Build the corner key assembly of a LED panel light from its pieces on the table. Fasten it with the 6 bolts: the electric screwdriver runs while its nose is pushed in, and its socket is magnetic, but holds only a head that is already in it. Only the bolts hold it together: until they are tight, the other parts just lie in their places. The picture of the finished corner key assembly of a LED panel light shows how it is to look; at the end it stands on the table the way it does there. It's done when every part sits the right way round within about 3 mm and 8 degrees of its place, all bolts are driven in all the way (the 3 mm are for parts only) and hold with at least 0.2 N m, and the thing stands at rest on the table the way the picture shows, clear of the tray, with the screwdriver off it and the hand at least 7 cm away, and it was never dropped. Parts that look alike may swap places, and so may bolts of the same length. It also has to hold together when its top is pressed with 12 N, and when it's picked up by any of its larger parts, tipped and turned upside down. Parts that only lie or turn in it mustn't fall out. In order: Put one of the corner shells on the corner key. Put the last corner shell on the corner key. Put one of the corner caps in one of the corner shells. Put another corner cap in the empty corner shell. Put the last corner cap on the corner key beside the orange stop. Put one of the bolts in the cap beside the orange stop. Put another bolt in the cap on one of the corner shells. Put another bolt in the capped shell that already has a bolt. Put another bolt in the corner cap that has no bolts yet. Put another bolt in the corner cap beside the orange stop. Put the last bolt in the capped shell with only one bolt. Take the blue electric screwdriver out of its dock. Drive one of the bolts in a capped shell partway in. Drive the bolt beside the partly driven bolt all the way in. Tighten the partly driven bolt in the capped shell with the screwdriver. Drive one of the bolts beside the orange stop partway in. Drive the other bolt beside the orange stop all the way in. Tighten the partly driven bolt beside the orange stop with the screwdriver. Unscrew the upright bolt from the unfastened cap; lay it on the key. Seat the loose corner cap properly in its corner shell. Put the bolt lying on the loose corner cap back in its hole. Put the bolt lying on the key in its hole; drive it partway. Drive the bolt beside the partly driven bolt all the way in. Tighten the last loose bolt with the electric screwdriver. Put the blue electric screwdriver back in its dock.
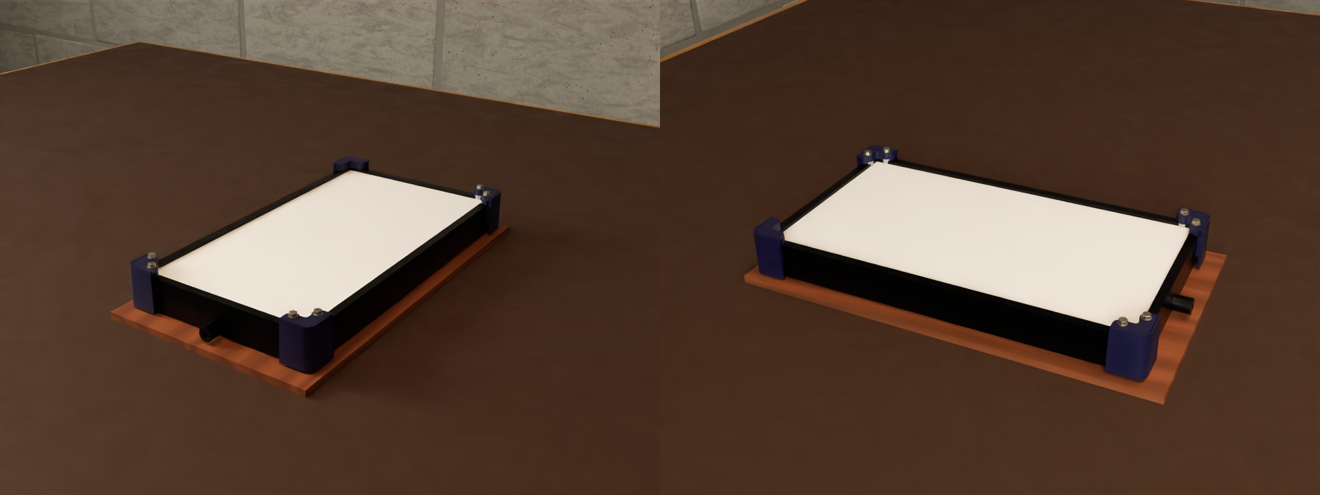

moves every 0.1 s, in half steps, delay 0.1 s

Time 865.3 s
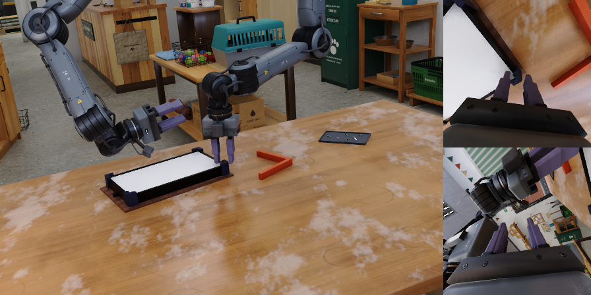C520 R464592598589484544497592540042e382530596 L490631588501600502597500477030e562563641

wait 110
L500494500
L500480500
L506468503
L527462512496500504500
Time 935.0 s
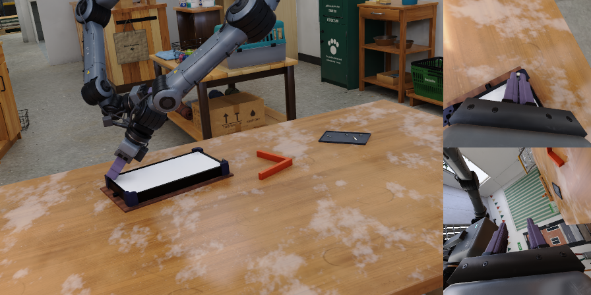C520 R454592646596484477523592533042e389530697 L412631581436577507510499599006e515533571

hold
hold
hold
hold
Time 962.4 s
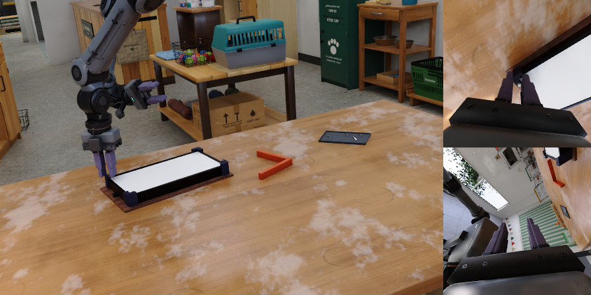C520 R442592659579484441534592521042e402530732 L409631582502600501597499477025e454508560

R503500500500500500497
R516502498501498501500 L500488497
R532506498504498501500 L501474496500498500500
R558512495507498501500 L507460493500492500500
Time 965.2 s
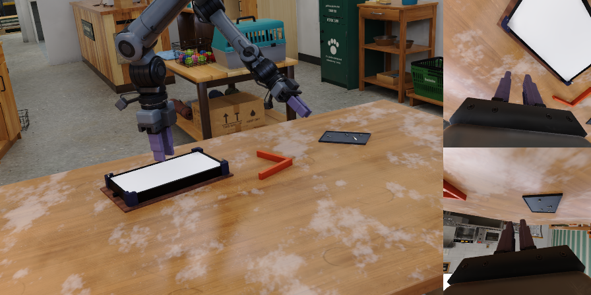C520 R561621644554557438565519574015e491538740 L458608547503600504542495590028e503494512

R564526500532512492503 L538496470499468501500
R554540499528510494497 L540496467499468501500
R537554499521508495500 L542496471499468501500
R516550501 L539496471499468501500
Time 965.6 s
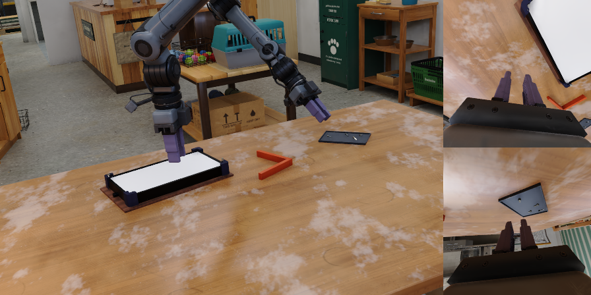C520 R574629644552567447572498569018e502537731 L466607541501600503519497598028e515493509

R503534500 L538496470497470503500
R500520500501500499500 L533496471497472503500
R500512500 L529500475499476501500
R500506500 L519500483499482501500
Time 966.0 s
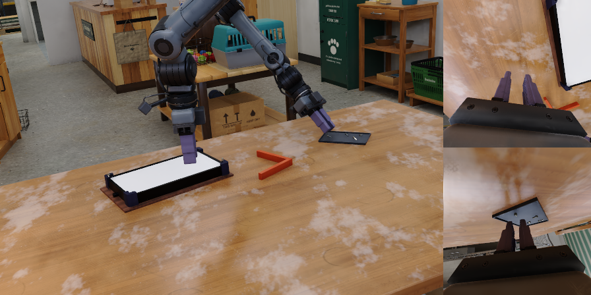C520 R575635644553568448573496568015e503539727 L474606535499600502497498600028e526492508

R499504501 L511500488499488501500
R499502501500500500503 L506500494e504492498
L503500497
hold
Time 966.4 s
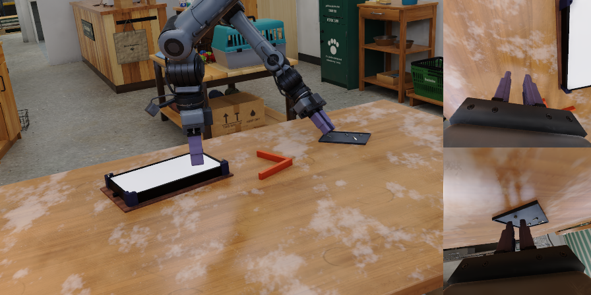C520 R575636644553568448573496568015e502540726 L476606532498600501489499599028e528490508

R500500500500500500497
hold
hold
hold
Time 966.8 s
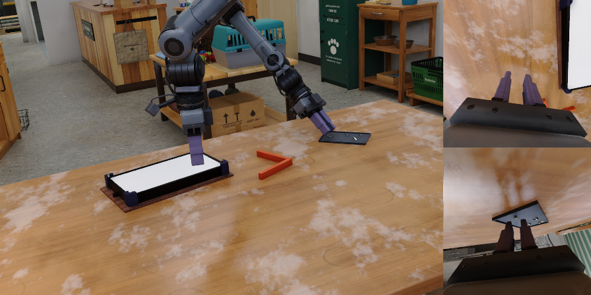C520 R575636644553568448573496568013e502540726 L476606532498600501490499599028e528490508

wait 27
R500502500
R501508499
R501512499
R501510499
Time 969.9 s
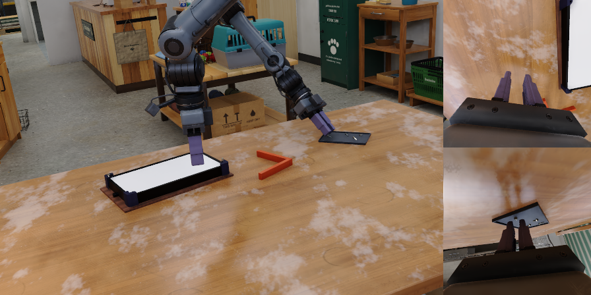C520 R575637644553568448573496568013e502540726 L476606532498600501490499599028e528490508

R500506500
R500504500
hold
hold
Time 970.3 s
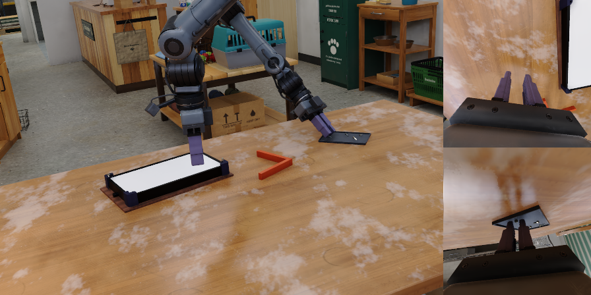C520 R575639644553568448573496568013e502541724 L476606532498600501490499599028e528490508

R500500500500500500497
R500500500500500500508
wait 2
R500500500500500500497
hold
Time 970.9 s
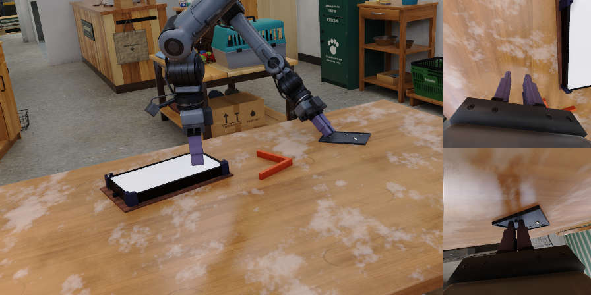C520 R575639644553568448573496568011e502541724 L476606532498600501490499599028e528490508

R500500500500500500497
hold
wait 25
R500500500500500500497
R500488500
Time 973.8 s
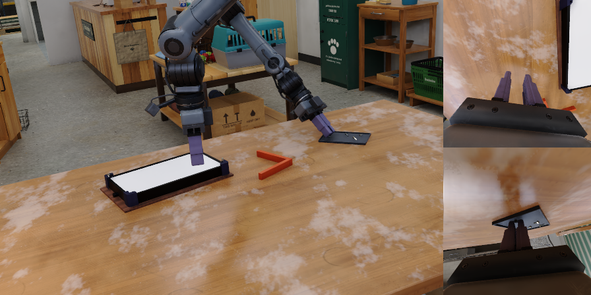C520 R575639644553568448573496568007e502541724 L476606532498600501490499599028e528490508

R500470500
R490452499500496503500e504476537
R474440492499494507500
R443452479496488513500
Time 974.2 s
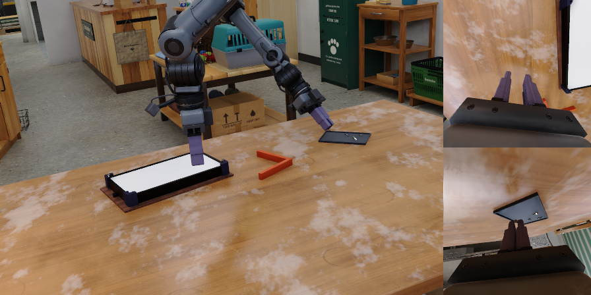C520 R572629643552569450571498570006e503536732 L476606532498600501490499599028e528491508

R414474465495482517500
R402486458493478519500
R404486461495478520500
R406484462495478523500
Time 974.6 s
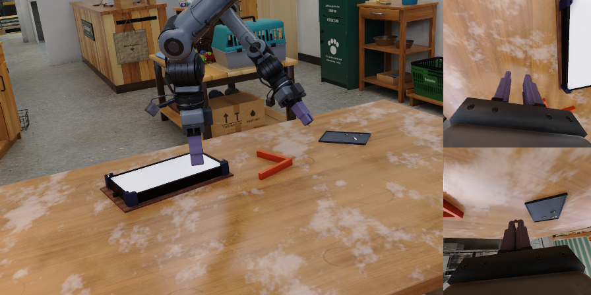C520 R553624635550574455559510580006e493540735 L476606532498600501490499599028e528490508

R403484462496478524500
R400488462498480523500
R400494465498480523500e462524488
R400494465498480526500
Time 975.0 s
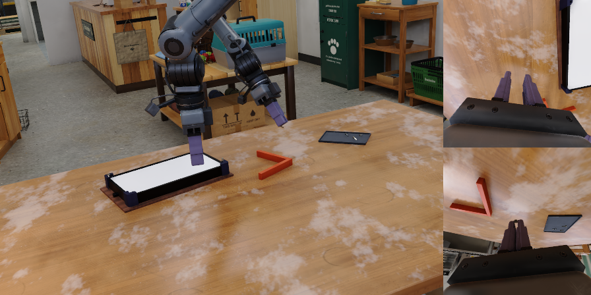C520 R531621627543581460542521588006e484546733 L476606532498600501490499599028e528490508

R402490464499480527500
R403494462501480525500
R404502464501482525500
R402504464502484527500
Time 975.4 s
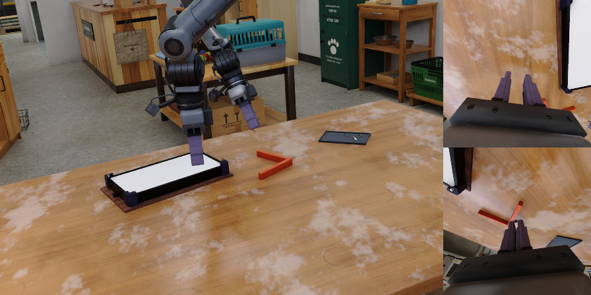C520 R510620619531588465523528593006e474553727 L476606532498600501490499599028e528490508

R400502465503484528500e447528460
R400498460502484530500
R402498458502484530500
R400500460503484528500
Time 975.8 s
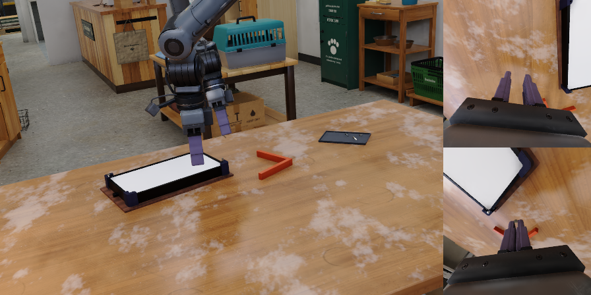C520 R491620612517594470507530595006e464557720 L476606532498600501490499599028e528491508

R399498461505486530500
R397494463505486530500
R393494464506488531500
R396498467506488531500
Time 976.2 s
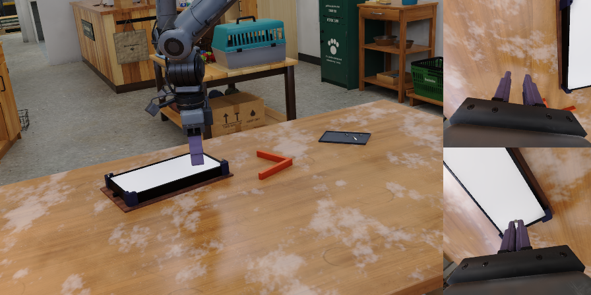C520 R465620602496597475489525596006e442560706 L476606532498600501490499599028e528491508

R399500467506490531500
R402502464506492531500
R402502458506492531500
R402498458508492532500
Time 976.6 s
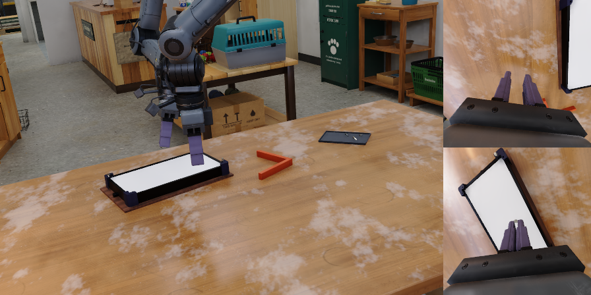C520 R443620594475594478477516596006e426557694 L476606532498600501490499599028e528491508

R400496462508494532500
R397498463508496532500e452472443
R399502464506496531500
R423518470505496524500
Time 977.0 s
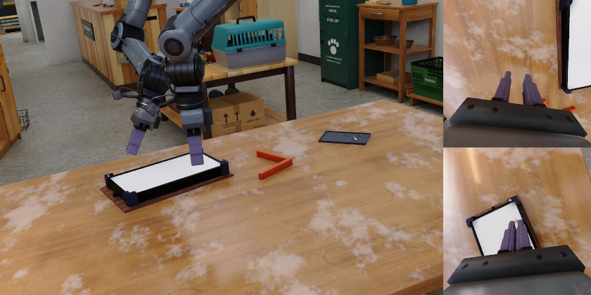C520 R420620586453586482470504595006e415551681 L476606532498600501490499599028e528490508

R450538483505498515500
R480540492502500507500
R496530499
R501518501
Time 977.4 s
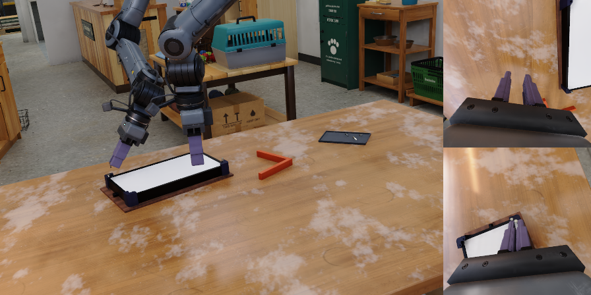C520 R413628583447583483469500595006e415550675 L476606532498600501490499599028e528490508

R500512503
R499508501
R499504501
hold
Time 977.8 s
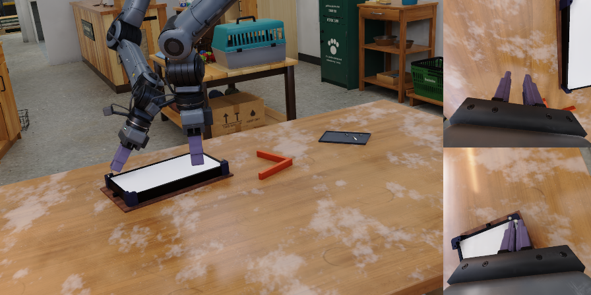C520 R413630584447583483469500595006e416550675 L476606532498600501490499599028e528490508

hold
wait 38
R497502500
hold
R497502500
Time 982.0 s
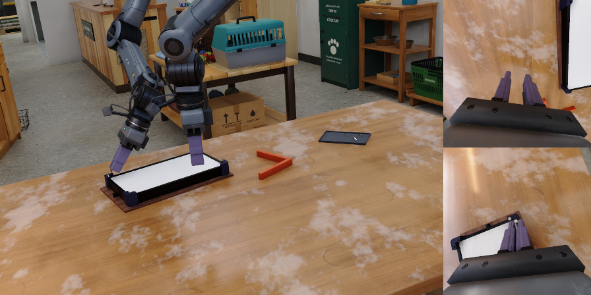C520 R413630584447583483469500595006e416550676 L476606532498600501490499599028e528490508

R499504499
R500504500
R500504500
R499504501
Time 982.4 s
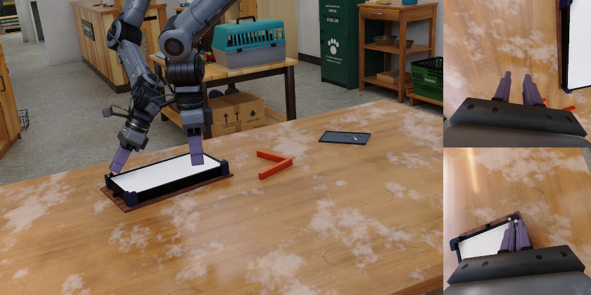C520 R413631584447583483469500595006e416551675 L476606532498600501490499599028e528490508

R500506500
R500506500
R500500500
hold
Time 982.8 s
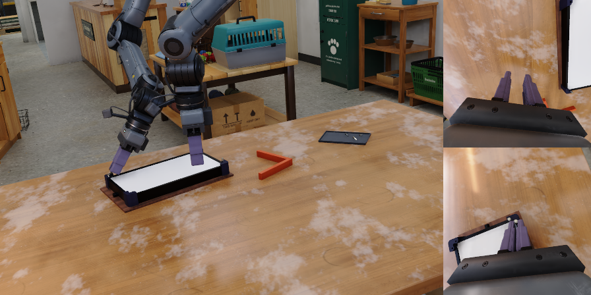C520 R413631584447583483470500595006e416551675 L476606532498600501490499599028e528490508

hold
hold
hold
hold
